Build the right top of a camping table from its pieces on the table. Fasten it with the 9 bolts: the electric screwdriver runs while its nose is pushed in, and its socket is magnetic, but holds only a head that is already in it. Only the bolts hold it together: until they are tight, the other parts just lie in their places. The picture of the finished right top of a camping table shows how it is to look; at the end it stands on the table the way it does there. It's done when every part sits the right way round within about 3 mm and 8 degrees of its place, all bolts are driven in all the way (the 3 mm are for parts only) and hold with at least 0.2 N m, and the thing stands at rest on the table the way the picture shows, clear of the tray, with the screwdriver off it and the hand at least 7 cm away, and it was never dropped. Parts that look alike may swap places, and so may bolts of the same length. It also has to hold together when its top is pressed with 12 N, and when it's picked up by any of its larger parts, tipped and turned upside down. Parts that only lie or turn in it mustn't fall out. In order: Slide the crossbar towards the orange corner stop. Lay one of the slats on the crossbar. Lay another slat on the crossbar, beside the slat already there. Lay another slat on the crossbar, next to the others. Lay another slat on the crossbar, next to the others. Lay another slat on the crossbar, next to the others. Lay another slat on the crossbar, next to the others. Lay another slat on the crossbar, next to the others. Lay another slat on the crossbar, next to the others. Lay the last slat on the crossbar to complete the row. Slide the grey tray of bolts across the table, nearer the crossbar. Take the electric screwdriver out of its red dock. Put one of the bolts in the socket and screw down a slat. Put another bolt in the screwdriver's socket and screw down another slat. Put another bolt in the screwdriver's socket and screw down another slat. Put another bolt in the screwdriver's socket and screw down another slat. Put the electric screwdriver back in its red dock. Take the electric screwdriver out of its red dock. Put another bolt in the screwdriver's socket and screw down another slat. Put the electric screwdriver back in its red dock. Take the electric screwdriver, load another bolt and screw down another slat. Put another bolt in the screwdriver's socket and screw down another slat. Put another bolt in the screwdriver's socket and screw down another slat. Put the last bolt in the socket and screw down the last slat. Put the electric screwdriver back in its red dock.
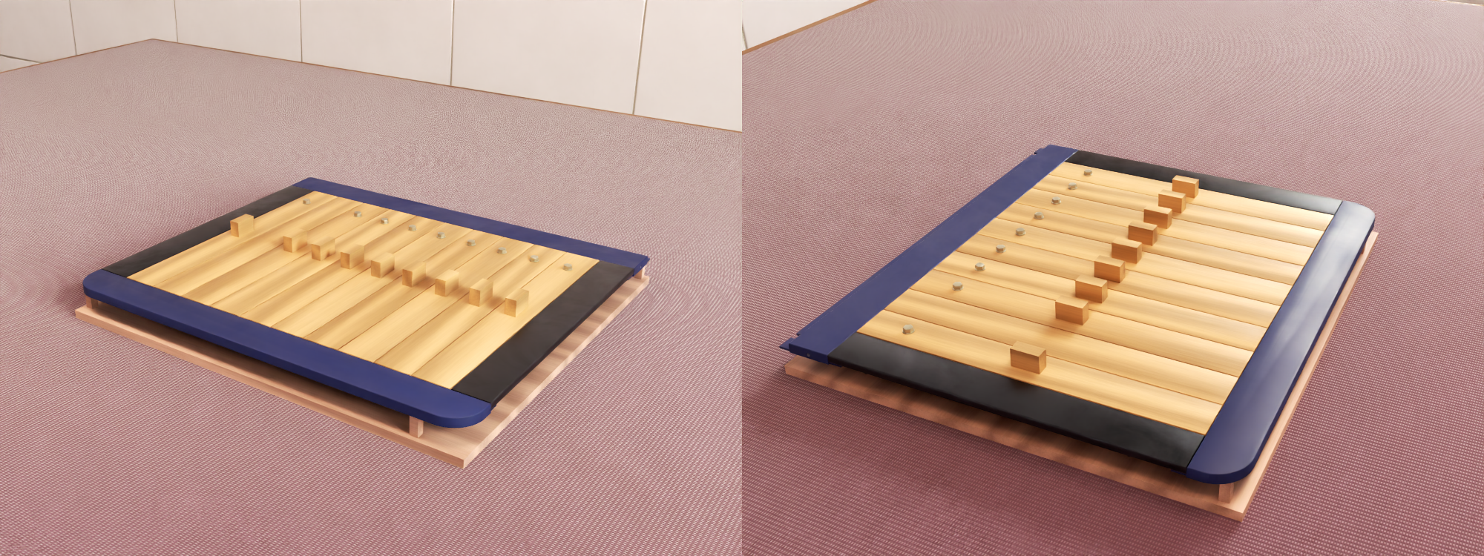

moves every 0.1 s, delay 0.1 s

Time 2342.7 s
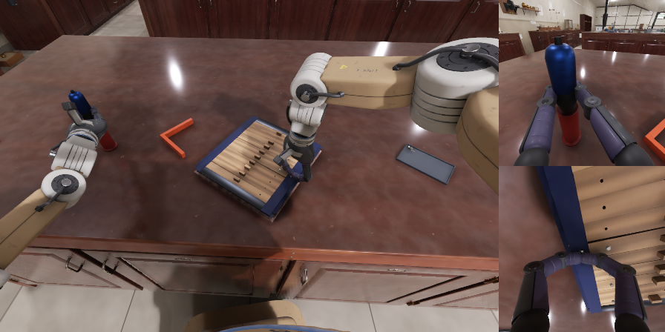C550 R531632350499600500437499577000t500493630i500505630e566542315 L386604388472513595596496529017t500491650i500457657e395591266 E492550

R501498499 Lt503449453i498569482
Lt503449455i498569482
Lt503449453i498569482
Lt503449455i498569482
R501498498 Lt503449453i498569482
Lt503449455i498569482
Lt503449453i498569482
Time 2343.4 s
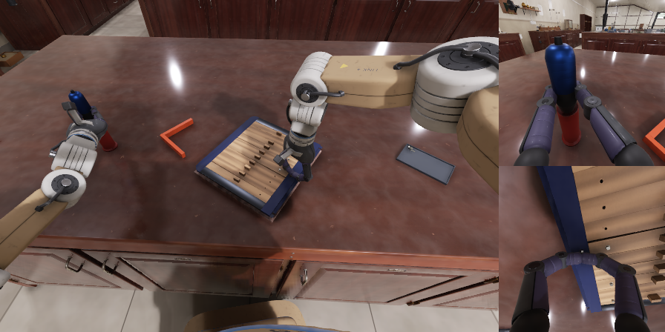C550 R531632350499600500437499577000t500493629i500505630e566542315 L386604388472513595596496529017t500491650i500457657e395591266 E492550

Lt503449455i498569482
R501498499 Lt503449453i498569482
R501497499 Lt503449455i498569482
R500496498 Lt503449453i498569482
R500495498 Lt503449455i498569482
R501494498 Lt503449453i498569482
R501493499 Lt503449455i498569482
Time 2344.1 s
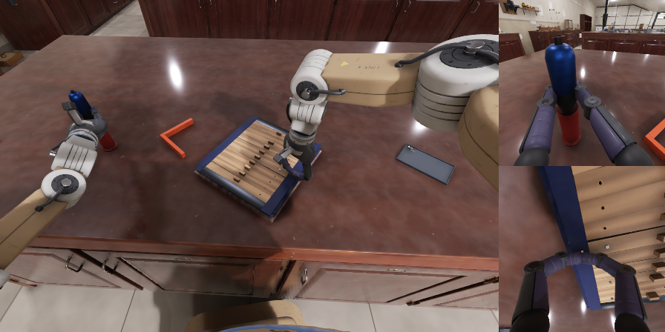C550 R531631350499600500437499577000t500493629i500505630e566541315 L386604388472513595596496529017t500491650i500457657e395591266 E492550

R501493499 Lt503449453i498569482
R501494499 Lt503449455i498569482
R501495498 Lt503449453i498569482
Lt503449455i497569482
Lt503449453i497569482
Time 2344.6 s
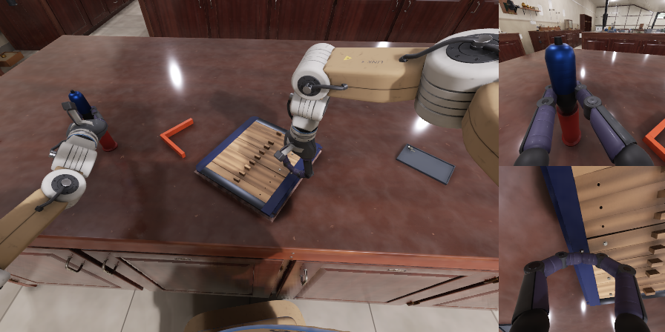C550 R531628350499600500437499577000t500493629i500505630e567540315 L386604388472513595596496529017t500491650i500457657e395591266 E492550

R501499499 Lt503449455i497569482
Lt503449453i497569482
Lt503449455i497569482
Lt503449453i497569482
Lt503449455i497569482
Lt503449453i497569482
Lt503449455i497569482
Lt503449453i497569482
Lt503449455i497569482
Lt503449453i497569482
Lt503449455i497569482
Lt503449453i497569482
Lt503449455i497569482
Lt503449453i497569482
Lt503449455i497569482
Lt503449453i497569482
Lt503449455i497569482
Lt503449453i497569482
Ri500495497 Lt503449455i497569482
Lt503449453i497569482
Lt503449455i497569482
Lt503449453i497569482
Lt503449455i497569482
Lt503449453i497569482
Lt503449455i497569482
Lt503449453i497569482
Lt503449455i497569482
Lt503449453i497569482
Lt503449455i497569482
Lt503449453i497569482
Lt503449455i497569482
Lt503449453i497569482
Lt503449455i497569482
Lt503449453i497569482
Lt503449455i497569482
Lt503449453i497569482
Lt503449455i497569482
Rt500502499 Lt503449453i497569482
Lt503449455i497569482
Lt503449453i497569482
Lt503449455i497569482
Lt503449453i497569482
Lt503449455i497569482
Lt503449453i497569482
Lt503449455i497569482
Lt503449453i497569482
Lt503449455i497569482
Lt503449453i497569482
Lt503449455i497569482
L501497499t503449453i497569482
L501496499t503449455i497569482
L501493498t503449453i497569482
L501487498t503449455i497569482
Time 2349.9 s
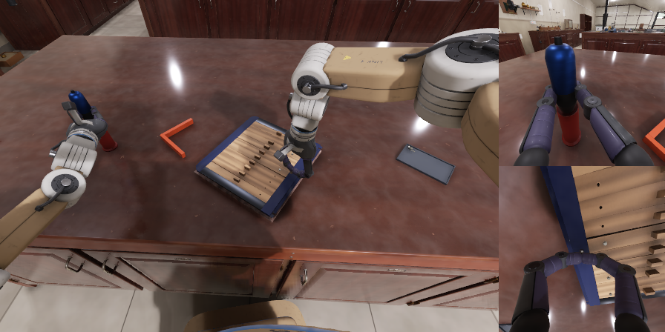C550 R531628350499600500437499577000t500493629i500505630e567540315 L386604388472513595596496529017t500491650i500457657e395591266 E492550

L501480498t503449453i497569482
L501473499t503449455i497569482
L501467499t503449453i497569482
L501461499t503449455i497569482e492486505
L501460499t503449453i497569482
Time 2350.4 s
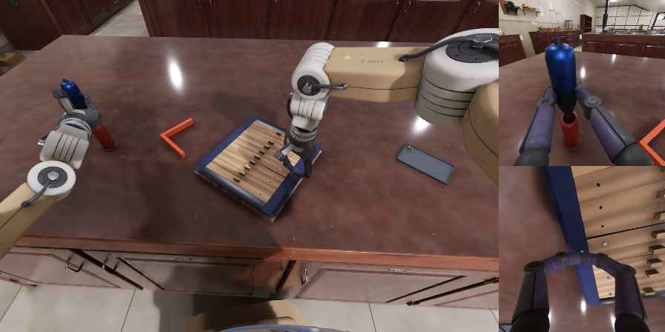C550 R531628350499600500437499577000t500493629i500505630e567540315 L386594387472513595596496529017t500491650i500457657e393589266 E492550

L501460500t503449455i497569482
L500462499t503449453i497569482
L501466499t503449455i497569482
L501471499t503449453i497569482
L501479499t503449455i497569482e497491506
